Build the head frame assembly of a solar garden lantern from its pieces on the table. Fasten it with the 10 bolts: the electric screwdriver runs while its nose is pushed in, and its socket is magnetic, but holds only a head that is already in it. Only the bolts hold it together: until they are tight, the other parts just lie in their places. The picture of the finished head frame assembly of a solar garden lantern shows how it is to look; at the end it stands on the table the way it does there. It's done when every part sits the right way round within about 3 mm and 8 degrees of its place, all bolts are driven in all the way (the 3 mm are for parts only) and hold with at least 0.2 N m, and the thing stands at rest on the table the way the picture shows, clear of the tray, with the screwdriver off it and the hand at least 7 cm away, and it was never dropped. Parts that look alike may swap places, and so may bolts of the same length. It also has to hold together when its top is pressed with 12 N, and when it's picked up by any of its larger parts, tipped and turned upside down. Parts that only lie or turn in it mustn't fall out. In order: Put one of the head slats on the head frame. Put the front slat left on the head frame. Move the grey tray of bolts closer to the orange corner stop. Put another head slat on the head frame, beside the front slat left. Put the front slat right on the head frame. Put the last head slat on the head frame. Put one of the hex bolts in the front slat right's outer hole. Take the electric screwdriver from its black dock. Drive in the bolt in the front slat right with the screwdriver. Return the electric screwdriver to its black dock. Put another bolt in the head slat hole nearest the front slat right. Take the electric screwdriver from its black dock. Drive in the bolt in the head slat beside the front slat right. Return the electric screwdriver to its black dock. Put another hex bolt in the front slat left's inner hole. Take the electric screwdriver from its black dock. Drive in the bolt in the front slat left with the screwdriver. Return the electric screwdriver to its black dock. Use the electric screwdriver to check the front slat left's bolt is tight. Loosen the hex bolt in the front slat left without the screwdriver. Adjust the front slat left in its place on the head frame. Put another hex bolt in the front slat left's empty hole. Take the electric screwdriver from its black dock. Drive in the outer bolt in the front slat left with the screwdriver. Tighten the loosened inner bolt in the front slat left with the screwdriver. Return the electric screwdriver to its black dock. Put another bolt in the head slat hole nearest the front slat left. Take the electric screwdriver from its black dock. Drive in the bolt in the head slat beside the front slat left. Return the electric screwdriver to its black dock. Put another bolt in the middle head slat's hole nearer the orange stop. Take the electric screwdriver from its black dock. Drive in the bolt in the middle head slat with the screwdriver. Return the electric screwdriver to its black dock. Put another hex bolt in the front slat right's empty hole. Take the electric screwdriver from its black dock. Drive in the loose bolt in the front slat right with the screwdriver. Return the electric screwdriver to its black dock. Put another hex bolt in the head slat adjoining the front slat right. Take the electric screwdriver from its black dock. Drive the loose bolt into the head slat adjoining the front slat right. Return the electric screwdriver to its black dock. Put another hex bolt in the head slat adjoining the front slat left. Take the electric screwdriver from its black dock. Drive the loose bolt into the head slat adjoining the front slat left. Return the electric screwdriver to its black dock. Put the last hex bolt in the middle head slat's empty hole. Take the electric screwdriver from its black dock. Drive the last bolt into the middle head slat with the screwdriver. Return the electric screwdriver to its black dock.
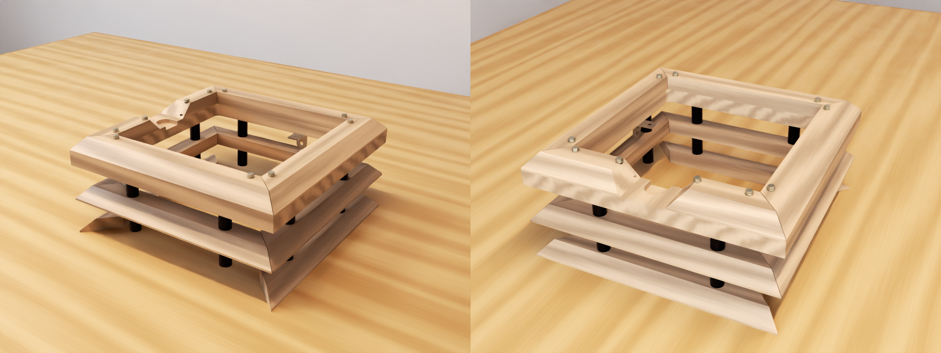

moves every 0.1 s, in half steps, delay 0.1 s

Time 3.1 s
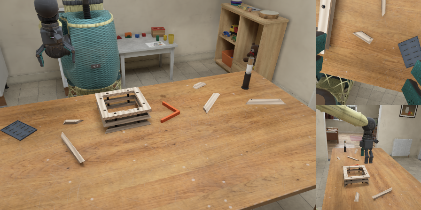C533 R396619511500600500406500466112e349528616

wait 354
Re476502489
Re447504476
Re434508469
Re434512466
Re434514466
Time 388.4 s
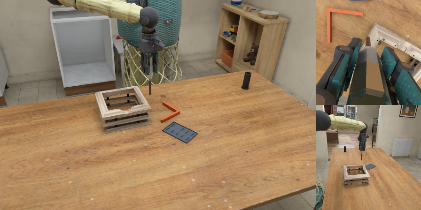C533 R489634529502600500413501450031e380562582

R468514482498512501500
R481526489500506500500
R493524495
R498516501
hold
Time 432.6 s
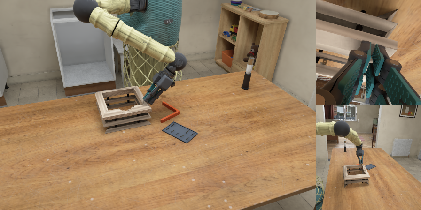C533 R491676531441577476535497406006e420575561

hold
hold
R501500502
hold
R501504502
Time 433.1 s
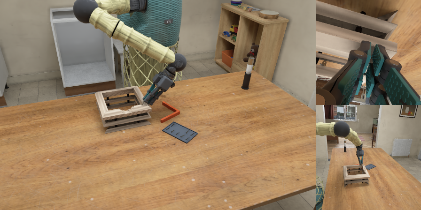C533 R491676531441577476535497406006e420576561

hold
R500502500
hold
hold
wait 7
R501500502500500500505
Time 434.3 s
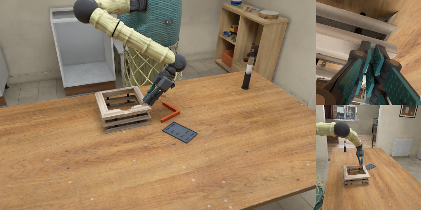C533 R491677531441577476535497406006e420576561

hold
hold
hold
hold
R500498500
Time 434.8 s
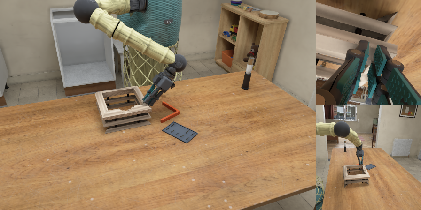C533 R491677531441577476535497406011e420576561

hold
hold
hold
hold
hold
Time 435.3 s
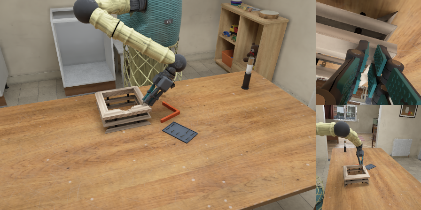C533 R491677531441577476535497406011e420576561

hold
hold
hold
hold
hold
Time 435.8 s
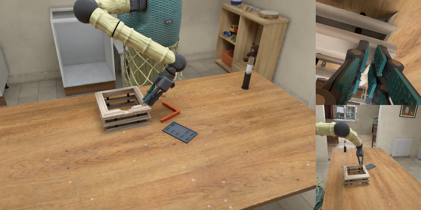C533 R491677531441577476535497406011e420576561

hold
hold
hold
hold
hold
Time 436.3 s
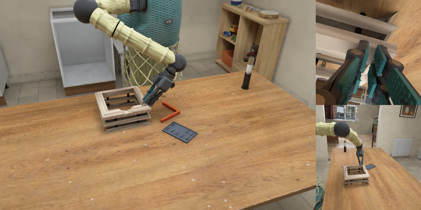C533 R491677531441577476535497406011e420576561

hold
hold
hold
hold
hold
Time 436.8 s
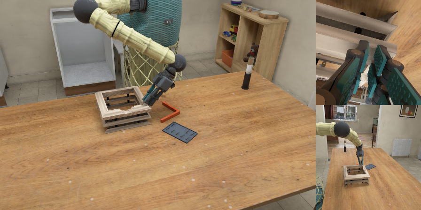C533 R491677531441577476535497406011e420576561

hold
hold
hold
hold
hold
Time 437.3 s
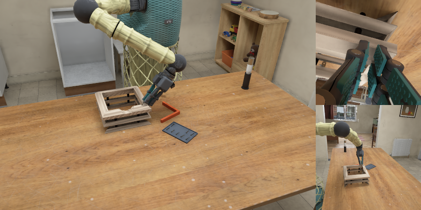C533 R491677531441577476535497406011e420576561

hold
hold
R501494502
R501488502
R507476505500500500504
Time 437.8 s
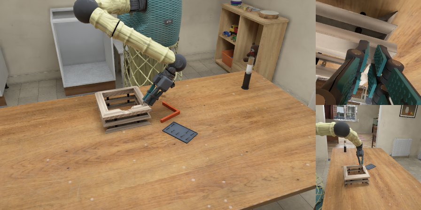C533 R491676531441577476535497406011e420576561

R516466510502500499500
R531464519502498496500e507488499
R547474529503498495500
R561484541505498493500e535498492
R577484548507498492500
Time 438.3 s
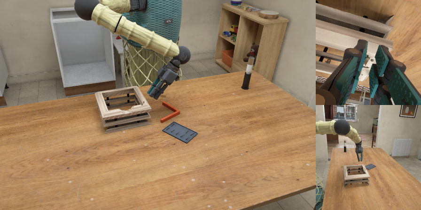C533 R499669535444579477536498407015e422573560

R585482554505498491505e554496490
R591478555507498489500
R589482556507498489507e558500492
R591482555507498489500
R589484556507496489503e561502492
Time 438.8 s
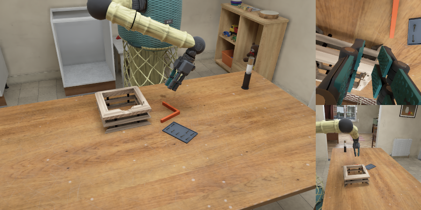C533 R522664550452585480538500407022e436571558

R589482556507496489500
R591486558507498489500e563504495
R591484558507498489500
R594480555507496489505e565502501
R595478554506496488500
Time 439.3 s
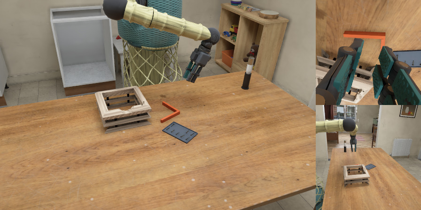C533 R546660565460590484540501409030e454571557

R594480555506498488503e568502504
R594476553506498488500e569502506
R592480554507496489503e568506507
R590484554507496489500
R589484556506496488503e567504513
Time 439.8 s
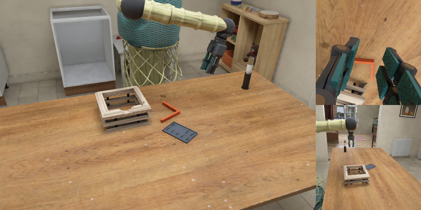C533 R572654579470595488544502410038e474571558

R588482558506496488500
R588482558506498488503e567506516
R590482554506498488500
R591484552506496488503e568508520
R591480555506496488500e567510523
